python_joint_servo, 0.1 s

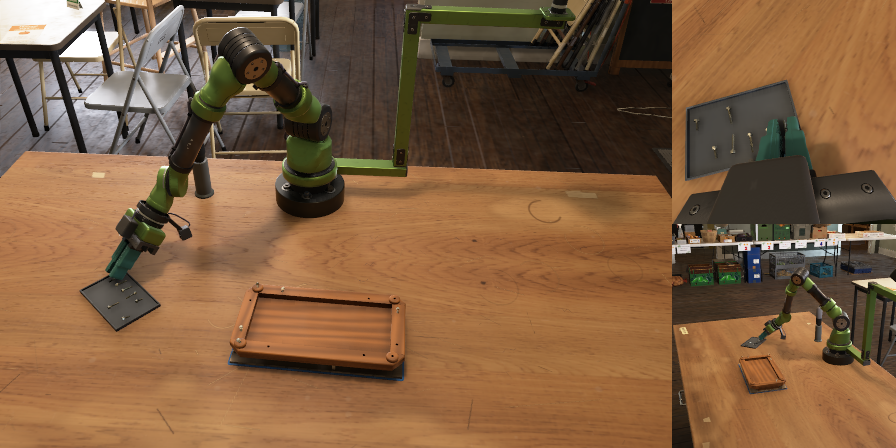R joints 20 40 -34 125 140 35 -147, 319 -370 25, 49 -52 -70, -73 -68 -1, 9. Camera 1165 121 830, -79 -4 -61, -6 100 1
arm.servo_j([0.355, 0.691, -0.594, 2.181, 2.437, 0.619, -2.559])
arm.gripper.move(0.009)

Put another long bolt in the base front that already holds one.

arm.servo_j([0.329, 0.711, -0.625, 2.181, 2.419, 0.639, -2.533])
arm.gripper.move(0.010)
